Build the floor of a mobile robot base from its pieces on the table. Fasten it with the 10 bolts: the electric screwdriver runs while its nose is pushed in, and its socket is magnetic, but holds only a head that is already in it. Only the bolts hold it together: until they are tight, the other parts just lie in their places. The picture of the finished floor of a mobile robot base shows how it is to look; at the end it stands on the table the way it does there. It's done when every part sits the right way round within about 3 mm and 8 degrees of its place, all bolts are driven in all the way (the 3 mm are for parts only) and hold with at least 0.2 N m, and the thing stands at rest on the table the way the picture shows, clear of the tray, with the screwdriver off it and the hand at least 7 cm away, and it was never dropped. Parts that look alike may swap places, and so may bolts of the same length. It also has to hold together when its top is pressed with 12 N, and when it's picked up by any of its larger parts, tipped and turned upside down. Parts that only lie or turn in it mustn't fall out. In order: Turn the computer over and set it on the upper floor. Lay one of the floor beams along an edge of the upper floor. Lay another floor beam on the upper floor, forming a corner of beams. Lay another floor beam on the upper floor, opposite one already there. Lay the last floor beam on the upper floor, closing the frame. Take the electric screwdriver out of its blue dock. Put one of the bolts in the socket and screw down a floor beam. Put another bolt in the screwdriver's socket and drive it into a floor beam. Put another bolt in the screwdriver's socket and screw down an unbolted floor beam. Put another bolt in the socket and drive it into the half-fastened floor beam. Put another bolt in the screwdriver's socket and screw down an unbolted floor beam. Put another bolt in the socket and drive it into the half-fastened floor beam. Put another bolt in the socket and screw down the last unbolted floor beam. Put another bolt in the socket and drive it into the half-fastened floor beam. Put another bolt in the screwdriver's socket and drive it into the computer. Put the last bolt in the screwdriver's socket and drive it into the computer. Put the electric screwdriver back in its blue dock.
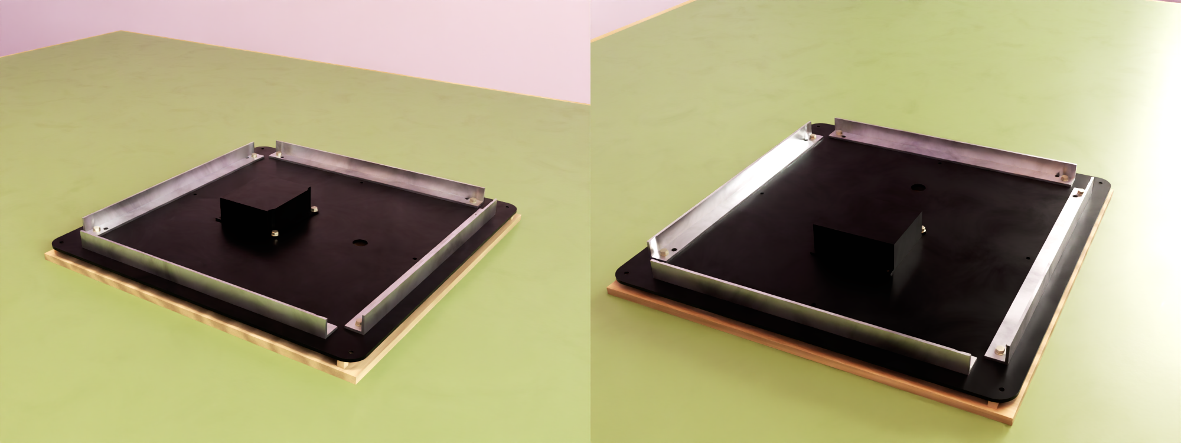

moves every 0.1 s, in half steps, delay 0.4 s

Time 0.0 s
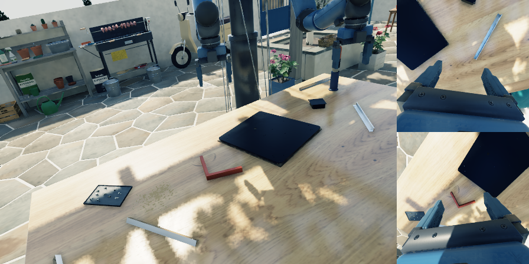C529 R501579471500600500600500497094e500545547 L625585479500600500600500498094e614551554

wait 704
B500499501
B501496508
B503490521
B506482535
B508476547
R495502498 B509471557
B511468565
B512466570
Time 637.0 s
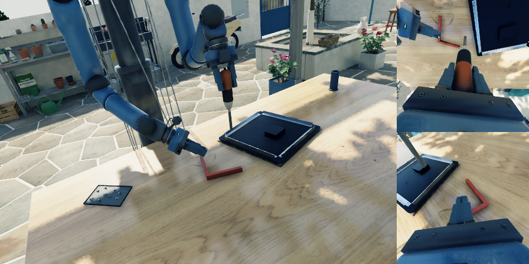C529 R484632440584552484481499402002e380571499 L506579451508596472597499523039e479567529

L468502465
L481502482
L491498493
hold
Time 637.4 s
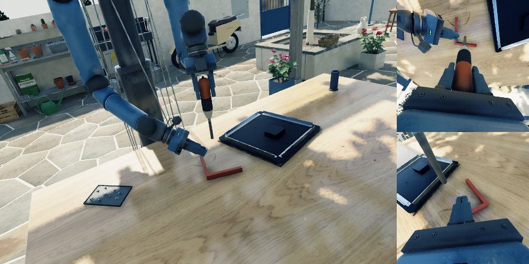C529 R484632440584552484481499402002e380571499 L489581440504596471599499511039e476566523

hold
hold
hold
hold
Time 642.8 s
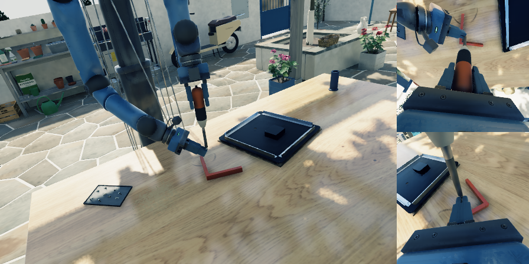C529 R484632440584552484481499402002e380571499 L486585437504596471599500511039e475566524

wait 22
L500498500
L499500498
L499502498
L498502501
R501498502497500492500 L498502501
R503498503495498481500 L499504503
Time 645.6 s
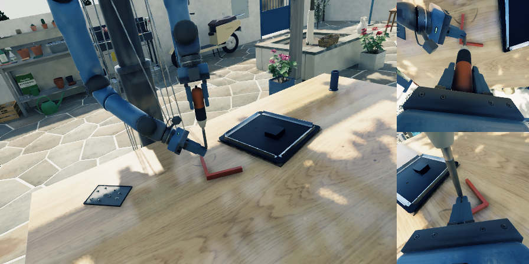C529 R484632440584552484481499402002e379571499 L486585437504596471599500511039e475566524

R504496501494498472500 L498506501
R506494498495500468500 L497506499
R504496499495502474500 L498506501
R502494499496502482500
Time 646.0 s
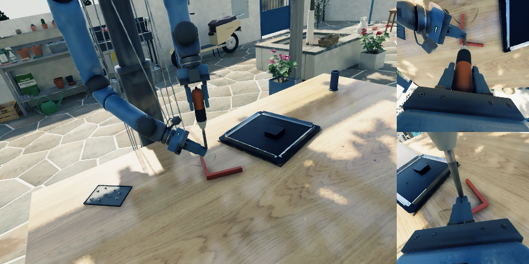C529 R484632440586548484482499402002e379571499 L485586437504596471599500511039e475566524

R502492499498500488500
R502492499498500490500 L496502501
R502494499497500486500
R503494501495498481500 L498504501
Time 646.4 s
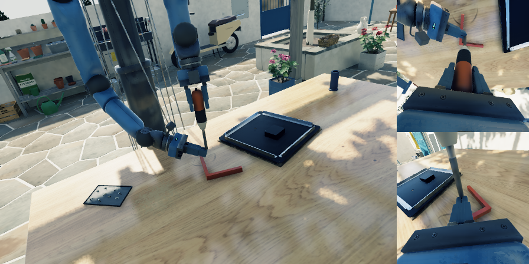C529 R485632440594530482481499402002e381571497 L485587437504596471599499511039e475566525

R503494501494498477500
R504494499494500472500 L499502503
R504496499496500476500
R503494501496500482500 L500504500
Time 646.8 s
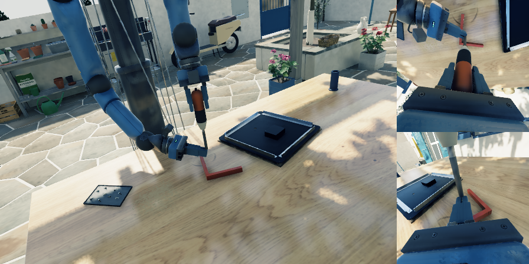C529 R485632440596521482481500402002e384570494 L485587437505596471599499511039e475566525

R503494501498500488500
L501502502
L501498502
L498494501
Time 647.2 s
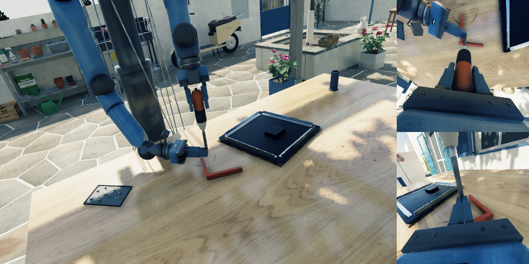C529 R486632439598504481481499402002e391569487 L485587437504595470599499511039e475567525

L498496501
L498498501
hold
hold
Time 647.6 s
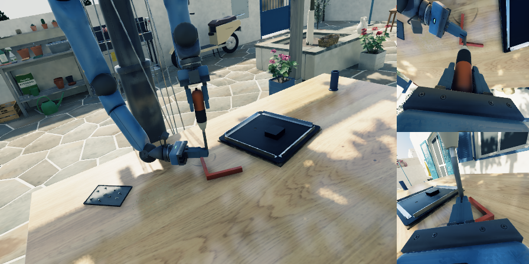C529 R486631439598501481481500402002e393568486 L486587437504596471599499512039e475566525

hold
hold
hold
hold
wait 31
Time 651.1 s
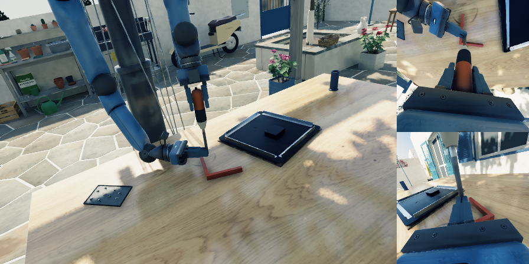C529 R486631440598500481481500402002e393568486 L485586437504596471599499511039e475566525

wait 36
R500498500499500498508
hold
hold
hold
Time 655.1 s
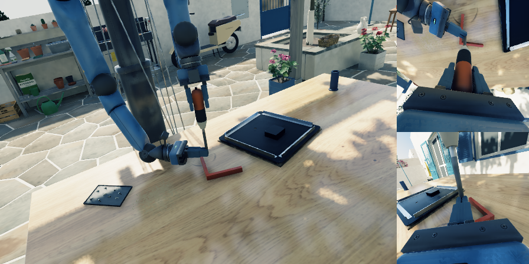C529 R486631440598500481481500402002e393568486 L485586437504596471599499511039e475566525

R498498501
R489498504 L501490502
R479498506496500501500 L502480506
R465496508482496504500 L515484529499494498500
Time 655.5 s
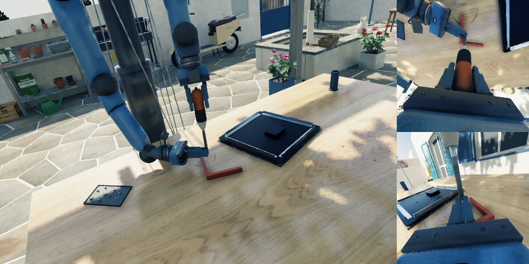C529 R486631440598500481481500402009e393568485 L485586436504596471599500511039e475566525

R456490507464490507500 L527496556500488500500
R462484505444486510500 L538508576500484500500
R469482503429484511500 L546516586500480500500
R472484499426482512500 L546520587500480500500
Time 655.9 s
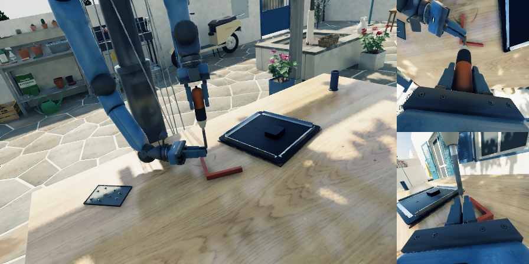C529 R484631440598500481481498402009e390569487 L486585437504596471599500511039e475566524

R471488498426480512500 L545520584500480500500
R469492496428478511500 L543520584499480498500
R464494496428478511500 L541520583501480497500
R464498496428478511500 L534522571502484499500
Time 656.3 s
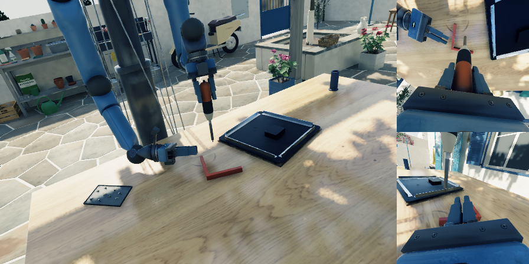C529 R474628441600502493494452412009e383570492 L495587455507595471597500525039e475570542

R464502496428478511500 L526526554500488500500
R462504495428476511500 L515526531500492500500
R459504493428474511500 L507522512
R456506490428472511500 L503512503
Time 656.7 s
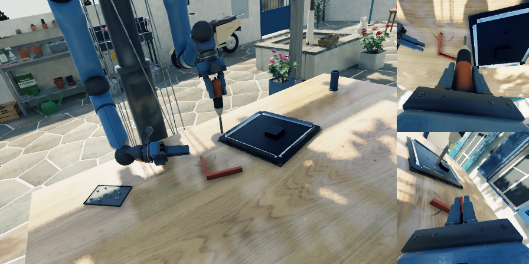C529 R467626440599510506512413453009e381570493 L504592473512595472592500539039e470571557

R454510489430470513500 L500502500
R451512488431468514500
R448514487431466514500
R443516484433464516500
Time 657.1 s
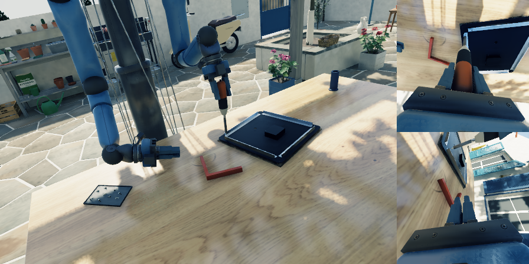C529 R458627439596525515524403510009e380571494 L508598479513595473590500543039e468570562

R439518484434462517500
R436520481435460519500
R435520479438458522500
R430520478442456523500
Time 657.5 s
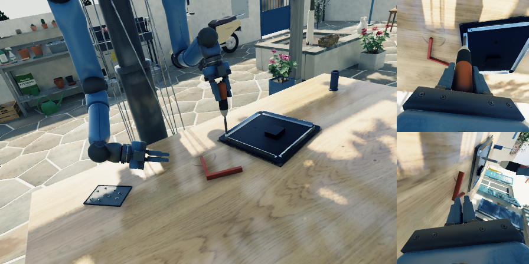C529 R446630435587544520523426564009e379571494 L508598479513595473590500543039e468570562

R426518478445452524500
R421518475446450528500
R416518475450448531500
R412516474455446535500
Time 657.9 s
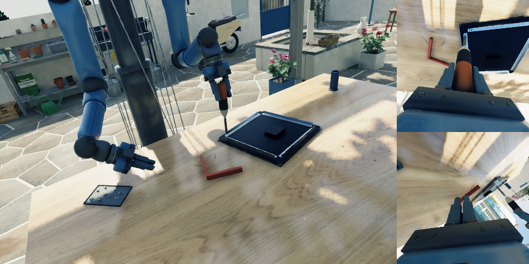C529 R432635431573566519505468595009e378571495 L508598479513595473590500543039e468570562

R407514472460444538500
R401512474466442540500
R396510478471442542500
R402508482478448540500
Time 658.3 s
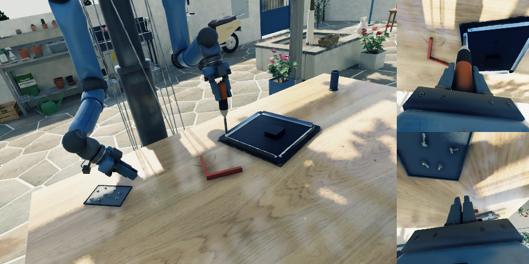C529 R416638426553584514474501597009e378571496 L508598479513595473590500543039e468570562

R415506484485454535500
R440504488491466527500
R462502490493480517500
R482500496497492510500
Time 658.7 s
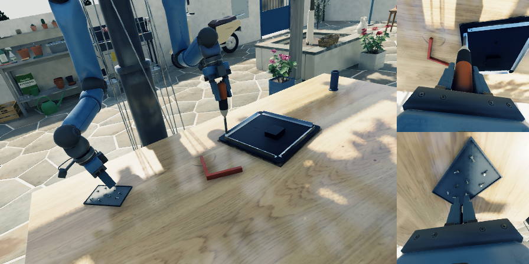C529 R391641420518598505429509570009e378571496 L508598479513595473590500543039e468570562

R496500499
hold
hold
hold
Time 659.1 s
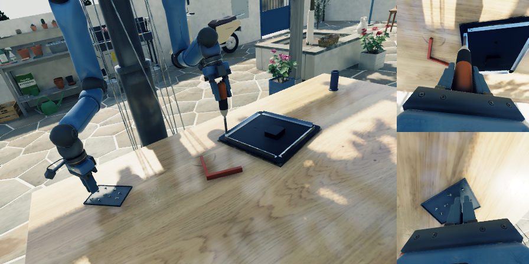C529 R379642418500600501415500553009e378571496 L508598479513595473590500543039e468570562

hold
hold
hold
hold
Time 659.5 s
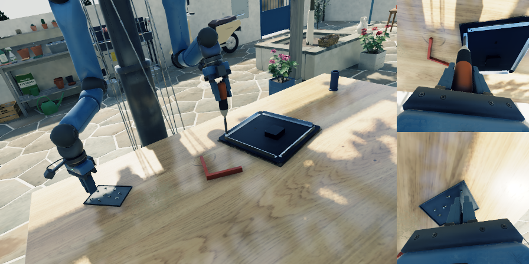C529 R379642418499600501415499553009e378571496 L508598479513595473590500543039e468570562

hold
hold
hold
hold
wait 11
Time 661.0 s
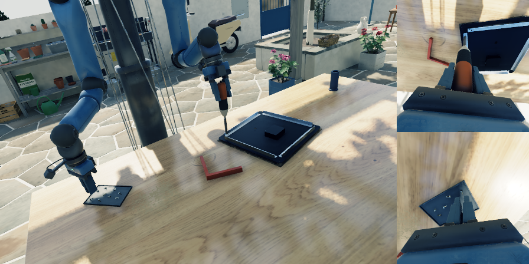C529 R379642418499600501415499553009e378571496 L508598479513595473590500543039e468570562

hold
hold
hold
hold
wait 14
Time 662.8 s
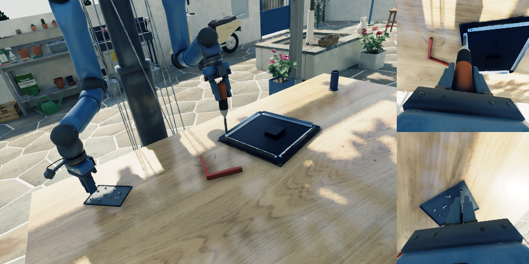C529 R379642418499600501415499553009e378571496 L508598479513595473590500543039e468570562

hold
hold
hold
hold
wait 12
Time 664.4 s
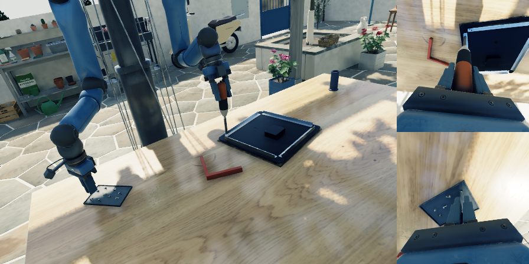C529 R379642418499600501415499553009e378571496 L508598479513595473590500543039e468570562

hold
hold
hold
hold
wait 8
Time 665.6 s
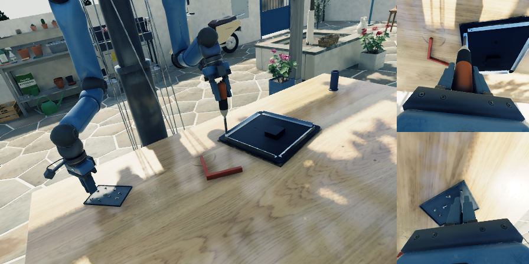C529 R379642418499600501415499553009e378571496 L508598479513595473590500543039e468570562

hold
R500502500
R500510500500506500500 L501502502
R500520500500512500500 L503506503
R500524500499512498500 L503508503
R502522499499508498500 L501508502
R502518499500504500500 L500506500
R500514500 L500504500
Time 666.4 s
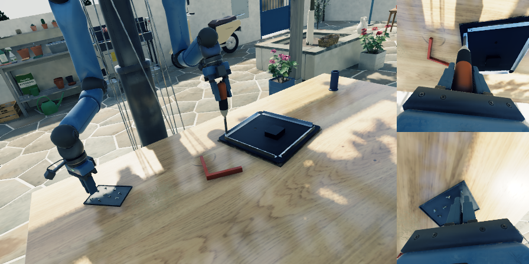C529 R379644418499600501417499555009e378571496 L508599479513595473590500543039e467570562

hold
hold
hold
R501500502500500500497
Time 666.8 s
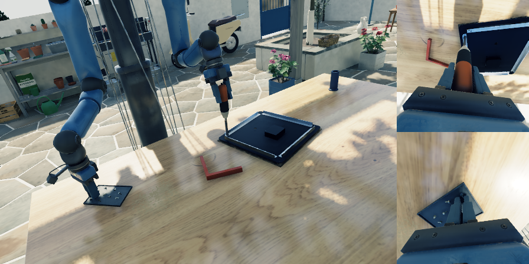C529 R379648417500600501420499560009e378571494 L508601479513595473590500543039e467570563

hold
hold
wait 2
R500500500500500500497
hold
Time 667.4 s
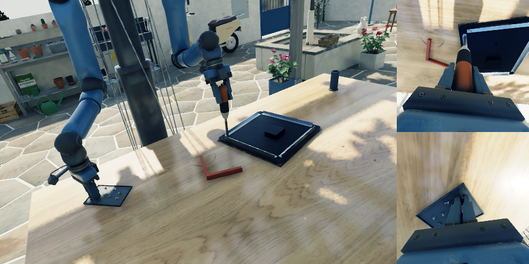C529 R380649417500600501420499560008e378571495 L508601479513595473590500543039e467570563

hold
R498500501500500500507
hold
hold
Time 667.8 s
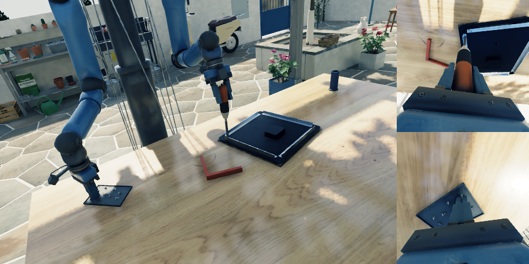C529 R380649417499600501420499560002e378571495 L508601479513595473590500543039e467570563

hold
hold
hold
hold
hold
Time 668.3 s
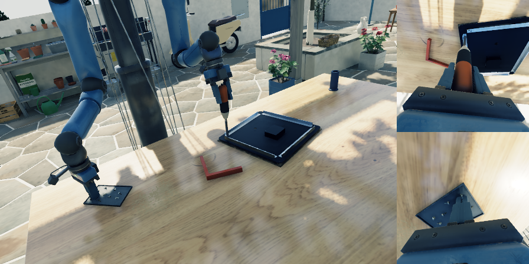C529 R379649417499600501420499560002e378571495 L508601479513595473590500543039e467570563

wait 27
R500490500 L497498499
R503478501499502498500 L494500496
R521472505500516489500
R544470510501532478500 L498500501
R564476511504548469500
R578488514507560461500
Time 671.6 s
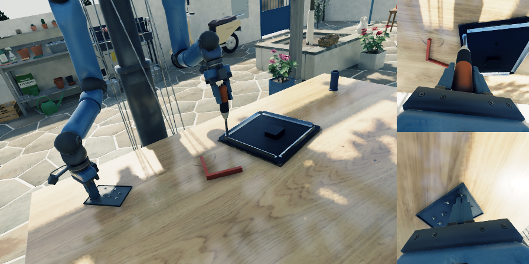C529 R380647417500600500420499560002e378571495 L508602479513595473590500543039e467570563

R583494517513564459500
R580492516519564459500
R576492517526562459500
R574492518530560459500 L499498498
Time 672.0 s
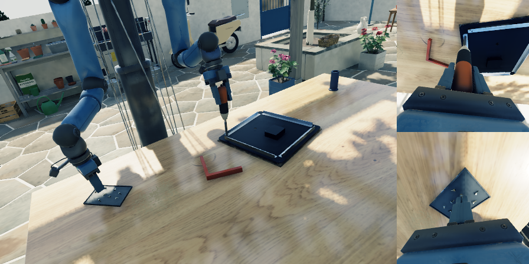C529 R391642420518598500442511580002e378571499 L508602479513595473590500543039e467570563

R572490517535560462500 L502498499
R570490517540558464500
R568490518545556467500 L501498504
R567490516550554467500
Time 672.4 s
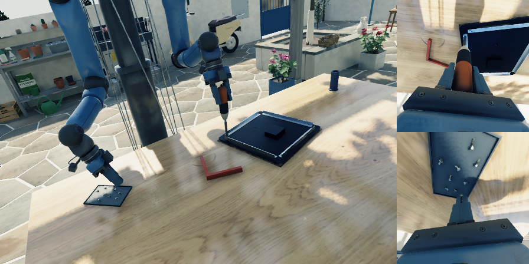C529 R408640423546589499489507599002e377571502 L508602479513595473590500543039e467570563

R565490515552550468500 L499496503
R567490514553548470500 L497496503
R564490513556548473500 L496498501
R562490514559546474500 L497500499
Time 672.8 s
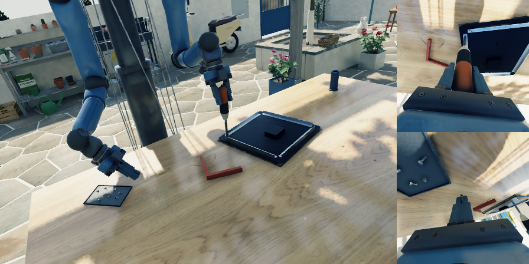C529 R424638427567574500530473591002e377571503 L508602479513595473590500543039e467570563

R560490512561542474500 L499500496
R560492512563540475500 L501500497
R560494512564540477500 L502500499
R559494511565538479500 L501500502
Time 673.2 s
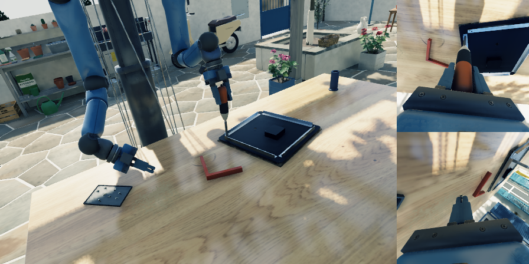C529 R439636430581558500549432555002e377571503 L508602479514595473590500543039e467570564

R555494510567536480500
R553494511567534480500
R553494511567534480500
R553496511570532481500
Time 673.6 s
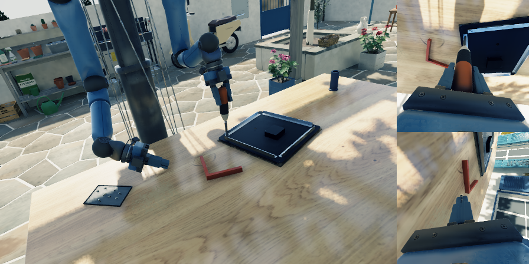C529 R452635433590543498543410501002e377571501 L508603478513596473590500543039e467570563

R553494513570530483500
R553492513570530483500
R553494513570530483500
R553496513570528483500
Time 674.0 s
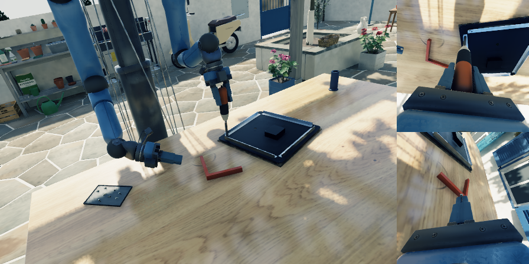C529 R464633435595532493523419446002e378571499 L508603479513595473590500543039e467570563

R547496513565524485500
R539496509555520488500
R527498505540516492500
R514498503524510496500
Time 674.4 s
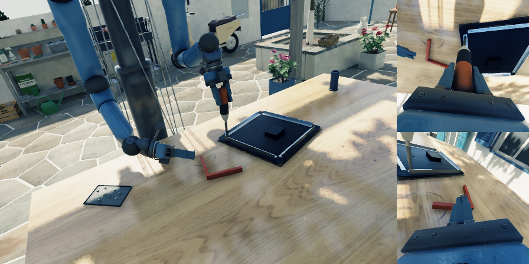C529 R475632438596526487501453412002e380571498 L508603479513595473590500543039e467570563

R505498502512504498500
hold
hold
hold
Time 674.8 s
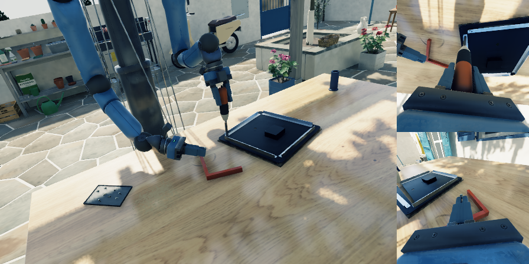C529 R484631440595524482482496402002e382571496 L508603479513595473590500543039e467570563

hold
hold
hold
hold
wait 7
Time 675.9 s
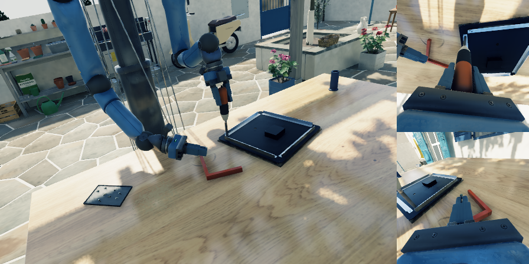C529 R485631440595524482482499402002e382571496 L508603479513595473590500543039e467570563

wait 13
L498500501
L498502501
L498506501
L498510501
hold
L501508502
hold
L500506500
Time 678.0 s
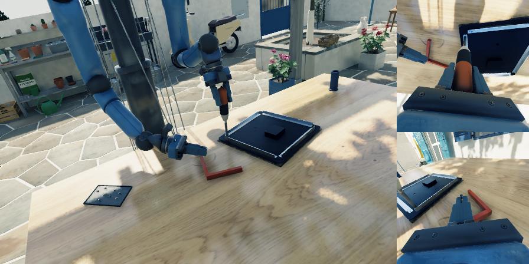C529 R485631440595524482482499402002e382571496 L508604479514595473590499543039e467570564

hold
L498508501
hold
hold
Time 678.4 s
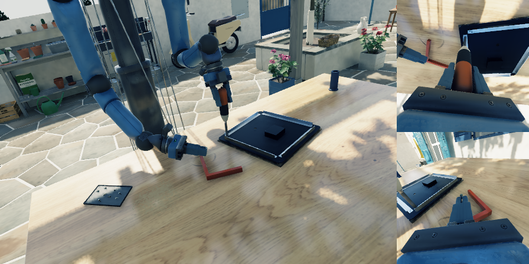C529 R485631440595524482482499402002e382571496 L508604479514595473590500543039e467570564

L500508500
L500510500
hold
hold
